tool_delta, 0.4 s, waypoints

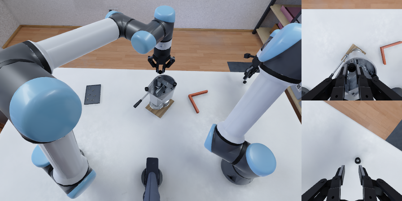R 626 774 676, -7 100 -7, 88 9 47, 34. L 50 597 568, -1 100 0, 100 1 -3, 19. Camera 850, 0 85 53, 100 0 0

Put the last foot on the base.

R499511508490502501500 L500500500500500500492
